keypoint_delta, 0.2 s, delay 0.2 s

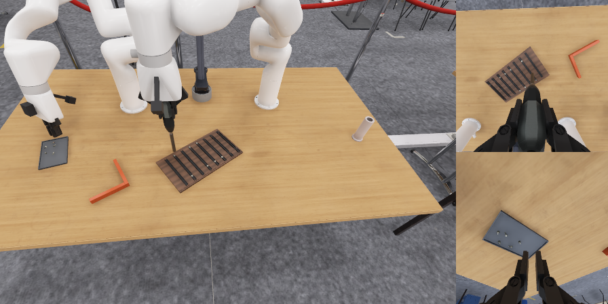R -603 640 614, -2 98 -22, 87 -9 -48, 11. L -150 441 519, 1 100 1, -100 1 -8, 30. Camera 1514, 4 77 64, 100 -6 0

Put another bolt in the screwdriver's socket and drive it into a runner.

R468553465481495492483500497 L500499500530500503471501498
